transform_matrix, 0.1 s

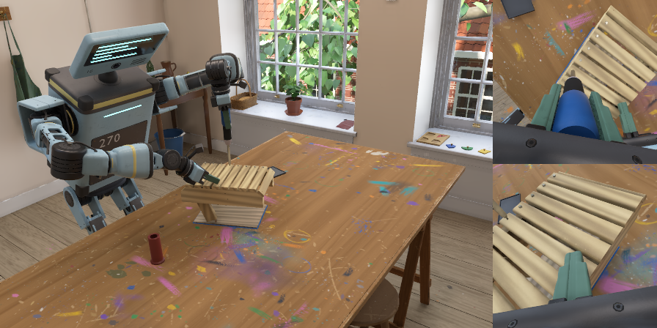R 531 78 187, 29 75 -60, 93 -36 0, 0. L 471 231 346, 7 8 -99, 71 -70 0, 36. Base. Camera 1536 -932 868, -59 70 -40, 78 63 -6
right matrix: 0.214 0.934 0.286 0.531 0.561 -0.357 0.747 0.078 0.800 0.001 -0.601 0.187; gripper: 0.000
left matrix: 0.696 0.714 0.071 0.471 0.710 -0.700 0.076 0.231 0.104 -0.002 -0.995 0.346; gripper: 0.036
base: 0.000 0.000 0.000

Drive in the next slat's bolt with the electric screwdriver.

right matrix: 0.216 0.934 0.283 0.531 0.565 -0.356 0.744 0.078 0.796 -0.001 -0.605 0.185
left matrix: 0.696 0.715 0.070 0.471 0.711 -0.699 0.077 0.231 0.104 -0.004 -0.995 0.342; gripper: 0.026
